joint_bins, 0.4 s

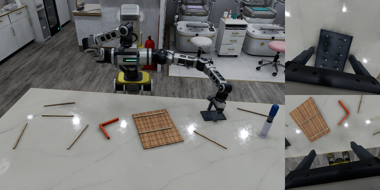R joints 127 6 -82 63 -60 115 -113, 404 -6 375, 0 -1 -100, -1 -100 1, 110. L joints 62 79 -66 67 -81 87 -98, 396 551 15, 2 -21 -98, -100 -9 0, 110. Torso joints 278. Base. Camera 1526 90 940, -82 -1 -57, -1 100 0

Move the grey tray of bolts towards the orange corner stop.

128 128 128 128 128 128 128 255 129 129 128 129 128 129 129 185 128 128 128 128
